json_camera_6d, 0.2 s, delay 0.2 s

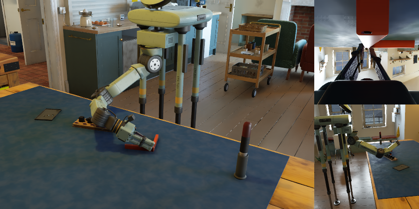R -33 175 1369, 88 48 3, 16 -36 92, 13. Base. Camera 707, 2 -93 -37
{"arm": {"position": [-0.033, 0.175, 1.369], "rotation": [-0.453, 0.798, 0.397, 0.164, -0.363, 0.917], "gripper": 0.013}, "base": [0.000, 0.000, 0.000]}

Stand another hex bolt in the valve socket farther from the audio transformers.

{"arm": {"position": [-0.033, 0.175, 1.369], "rotation": [-0.453, 0.798, 0.397, 0.164, -0.363, 0.917], "gripper": 0.006}, "base": [0.000, 0.000, 0.000]}
